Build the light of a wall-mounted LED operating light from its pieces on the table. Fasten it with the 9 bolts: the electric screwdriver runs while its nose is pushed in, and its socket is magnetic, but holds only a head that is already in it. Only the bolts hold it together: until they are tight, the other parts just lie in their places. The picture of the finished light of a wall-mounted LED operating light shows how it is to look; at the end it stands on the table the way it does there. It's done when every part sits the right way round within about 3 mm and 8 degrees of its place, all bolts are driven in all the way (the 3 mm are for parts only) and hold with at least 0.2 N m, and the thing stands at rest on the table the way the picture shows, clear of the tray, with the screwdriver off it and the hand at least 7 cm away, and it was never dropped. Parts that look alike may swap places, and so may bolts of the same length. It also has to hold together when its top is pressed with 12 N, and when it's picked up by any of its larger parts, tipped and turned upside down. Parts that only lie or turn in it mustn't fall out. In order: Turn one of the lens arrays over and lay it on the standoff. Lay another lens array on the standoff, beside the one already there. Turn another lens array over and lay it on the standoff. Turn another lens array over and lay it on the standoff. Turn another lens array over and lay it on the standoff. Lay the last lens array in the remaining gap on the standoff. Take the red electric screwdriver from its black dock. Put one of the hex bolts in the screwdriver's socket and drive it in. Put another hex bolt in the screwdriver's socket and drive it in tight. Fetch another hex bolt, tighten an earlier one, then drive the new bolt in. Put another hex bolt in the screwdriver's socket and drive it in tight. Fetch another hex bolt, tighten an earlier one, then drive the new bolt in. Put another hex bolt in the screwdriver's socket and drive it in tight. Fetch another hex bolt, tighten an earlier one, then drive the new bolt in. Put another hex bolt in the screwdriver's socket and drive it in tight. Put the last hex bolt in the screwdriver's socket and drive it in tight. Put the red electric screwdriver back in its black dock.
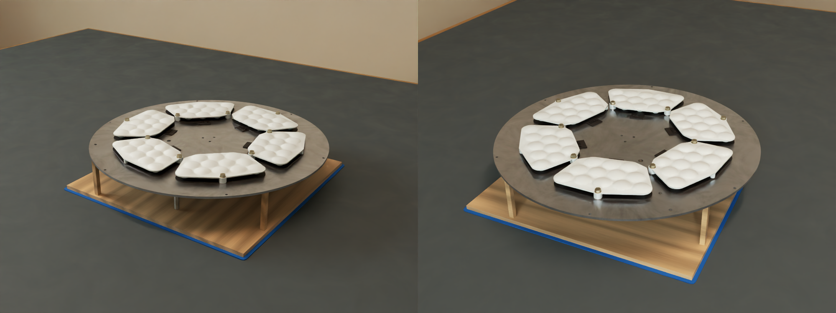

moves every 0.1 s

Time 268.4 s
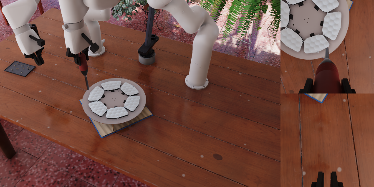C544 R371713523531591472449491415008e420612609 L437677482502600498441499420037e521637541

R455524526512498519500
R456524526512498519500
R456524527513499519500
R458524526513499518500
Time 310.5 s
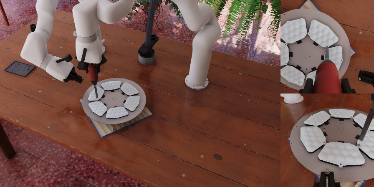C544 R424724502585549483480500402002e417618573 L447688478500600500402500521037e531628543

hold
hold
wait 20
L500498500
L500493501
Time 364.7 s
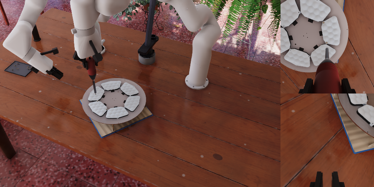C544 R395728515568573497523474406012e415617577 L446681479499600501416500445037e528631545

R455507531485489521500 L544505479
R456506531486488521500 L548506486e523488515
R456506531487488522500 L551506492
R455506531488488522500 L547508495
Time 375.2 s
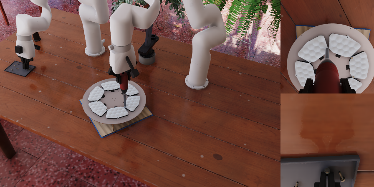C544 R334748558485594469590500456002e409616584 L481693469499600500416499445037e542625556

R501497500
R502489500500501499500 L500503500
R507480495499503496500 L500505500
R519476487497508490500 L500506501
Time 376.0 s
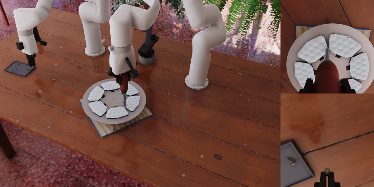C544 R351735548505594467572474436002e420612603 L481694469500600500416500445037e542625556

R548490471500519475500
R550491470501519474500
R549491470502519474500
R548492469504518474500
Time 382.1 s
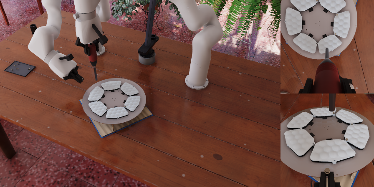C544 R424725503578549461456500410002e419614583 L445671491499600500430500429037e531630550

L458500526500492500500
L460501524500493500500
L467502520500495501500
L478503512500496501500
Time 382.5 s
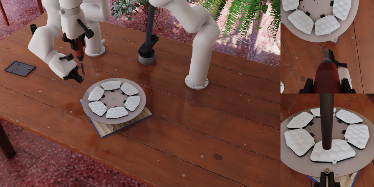C544 R424725503578549462456500410002e419614583 L431672500500600500436500423037e522637544

L488504506
L496502501
L499499501
hold
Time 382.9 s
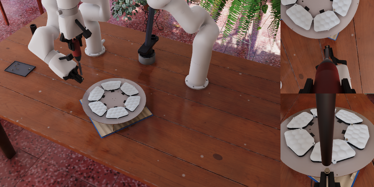C544 R424725503578549461456500410002e419614583 L428673502499600500438499422037e520638543

L500499500
hold
hold
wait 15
L500503500500502500500
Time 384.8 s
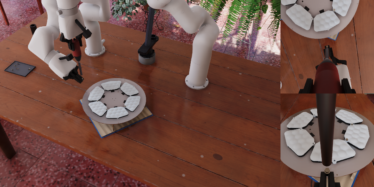C544 R424725503578549462456500410002e419614583 L428673502499600500438499422037e520638543

L500506499500504500500
L501508500e499503507
L501507500
L501506500
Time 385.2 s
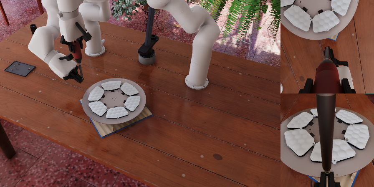C544 R424725503578549461456500410002e419614583 L428676502499600500435499424037e520639546

L501503499
L500501500
L499501500
hold
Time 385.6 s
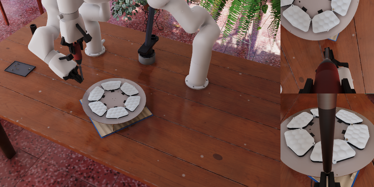C544 R424725503578549462456500410002e419614583 L428678501499600500435499424037e520639546

L500501500
hold
L501501501
hold
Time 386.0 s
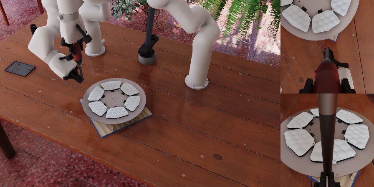C544 R424725503578549462456500410002e419614583 L428678502499600500435499424037e520639547

hold
L500500500
R500500500
hold
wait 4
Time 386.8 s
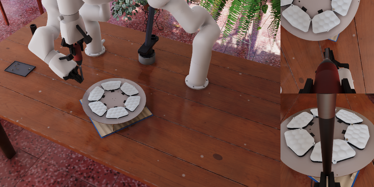C544 R424725503578549462456500410002e419614583 L428679502499600500435499424037e520639547

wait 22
R500500500500500500514
R500500500500500500505
hold
hold
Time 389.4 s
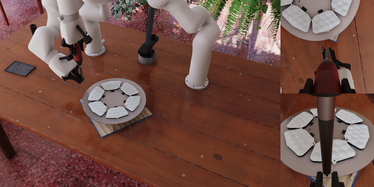C544 R424725503578549462456500410011e419614583 L428679502499600500435499424037e520639547

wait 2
L501499500
R494500503 L507498498
R486500507 L514496494
R473501515506502502500 L528496489
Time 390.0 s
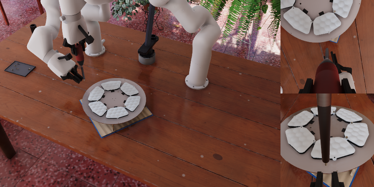C544 R423725504578549462456500410011e418614583 L430679501499600500435499424037e522638549

R464504522514504504503 L542500487
R457505525520507506503 L550503487e531484525
R457507527524508508503 L552505486
R457506528525509509496 L552505486
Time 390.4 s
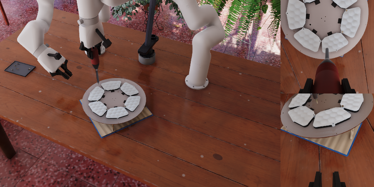C544 R407727513572562468449516416014e417614587 L448680496499600500435499424037e535631559

R457506528525510510500 L552505486
R456506528525512511500 L552507486
R456506528524512512500 L553508485
R456507529523513513500 L549509486
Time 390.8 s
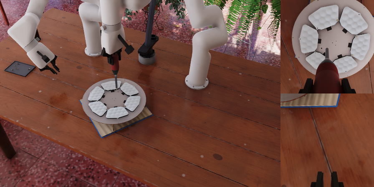C544 R389729525557580484432535435010e417613589 L470683489499600500435499424037e547628566

R456507530523514513500 L543511490
R455508530523515514500 L530512494
R455508530522515516500 L516511496
R457508529520514516500 L505506499
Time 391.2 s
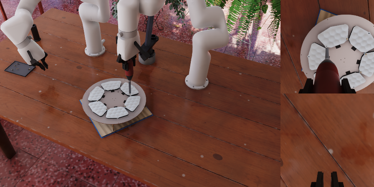C544 R370733538539592502414537464010e416614588 L486688485499600500435499424037e550630571

R454508529519515517500e497504486
R455510530519516518500
R457511527517515519500
R461514525515514518500
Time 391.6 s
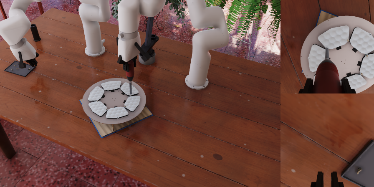C544 R351736551518596521402520494010e414616581 L487689485499600500435499424037e550630571

R467516521512511516500
R478516514508507511500
R490514507504503506500
R497509502
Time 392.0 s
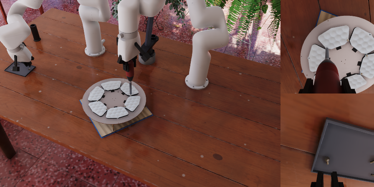C544 R339743558504594534400501510010e411619573 L487689485499600500435499424037e550630571

R500504501500500501500
hold
hold
hold
hold
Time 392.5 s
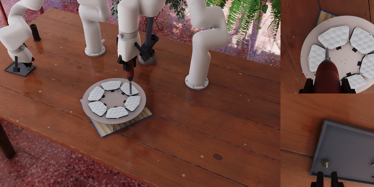C544 R338744559503594534400500510010e411620572 L487689485499600500435499424037e550630571

hold
hold
hold
hold
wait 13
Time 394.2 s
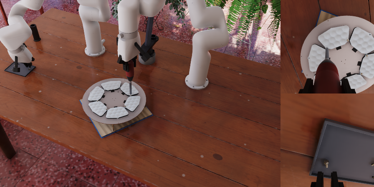C544 R338744559503594534400500510010e411620572 L487689485499600500435499424037e550630571

hold
hold
hold
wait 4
R500503500500499500500 L500500500
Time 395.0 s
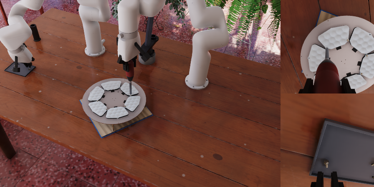C544 R338744559503594534400500510010e411620572 L487689485499600500435499424037e550630571

R500508500500498500500 L500501501
R501510500500498500500 L500502501
R500506500500499500500 L499502501
R500504500
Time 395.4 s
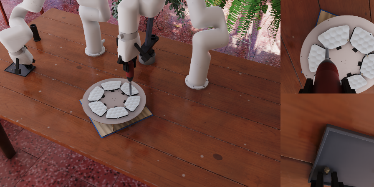C544 R339747559503594534400500508010e410621570 L487690486499600500435499424037e550630571

L500500500
R500502500 L500500500
R500502500500500500490
L500501500
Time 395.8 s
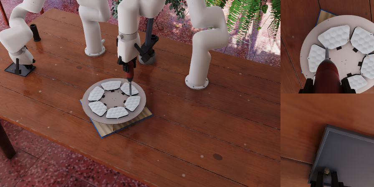C544 R338747559503594534400500508010e410621570 L487691486499600500435499424037e550630571

hold
L501500500
R500499500
hold
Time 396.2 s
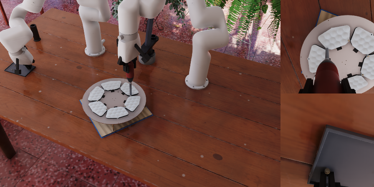C544 R338748559503594534400500508002e410621570 L487691486499600500435499424037e550630571

hold
R500502500
L499500501
L499501501
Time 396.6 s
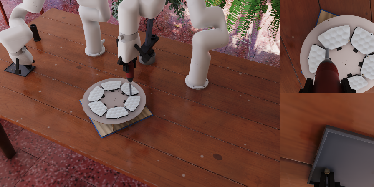C544 R338748559503594534400500508002e410621570 L487691486499600500435499424037e550630572

L500501500
hold
hold
L500499500
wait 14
L499499500
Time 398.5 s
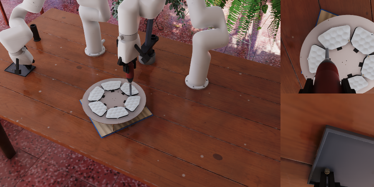C544 R338748559503594534400500508002e410621570 L487692486499600500435499424037e550630572

L498499500
hold
hold
L500500500
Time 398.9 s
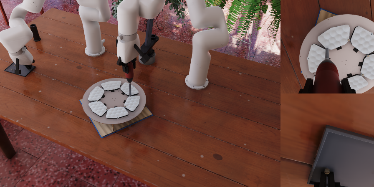C544 R338748559503594534400500508002e410621570 L486692486499600500435499424037e550630571

L501501500
hold
L500500501
hold
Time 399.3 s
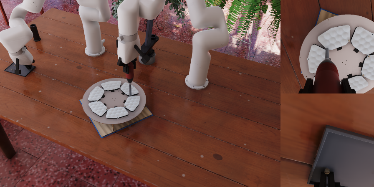C544 R338748559503594534400500508002e410621570 L487692486499600500435499424037e550631572

hold
L500500500
L500501500
hold
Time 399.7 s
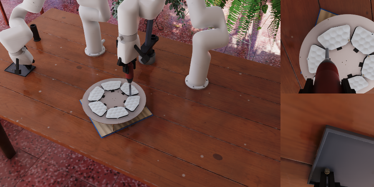C544 R338748559503594534400500508002e410621570 L486693486499600499435499424037e550631572

hold
hold
hold
hold
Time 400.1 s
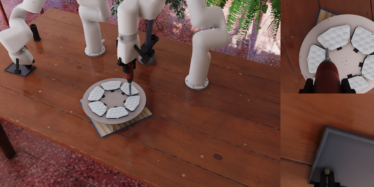C544 R338748559503594534400500508002e410621570 L486693486499600499435499424037e550631572

hold
hold
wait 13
R501494500500499500500 L500502500
R504486498500498498500 L500504500
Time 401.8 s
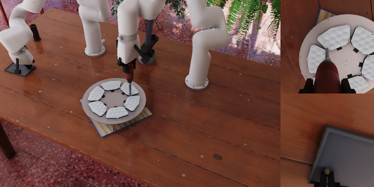C544 R339747559503594535400500507002e410621571 L486693486499600499435499424037e550631572

R515477490498493493500 L500505500
R529474481496487485500 L500506500
R537478475494483481500
R542484472493480478500 L500505500
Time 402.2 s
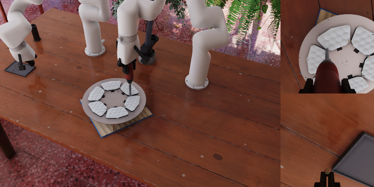C544 R349737552513594530402517490002e414616579 L486693486500600500435499424037e550631572

R545487471491479477500
R546489470489479476500
R544491470488480477500
R546493469487479477500 L500505500
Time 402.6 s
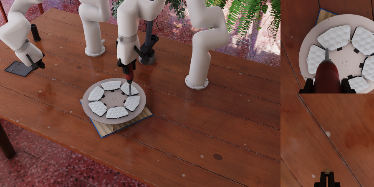C544 R368732540535590524420543457002e415616580 L486694486500600500435500424037e550631571

R546494468485480477500
R545495469483481478500
R544494469482482479500
R545493469481482479500
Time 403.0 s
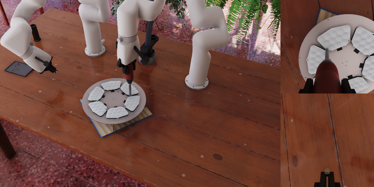C544 R387730526556581518453549427002e414617576 L486694486500600500435500424037e549631571

R545494469480483480500
R546495469478484480500
R545495469477485480500 L501505500
R543495471477486481500
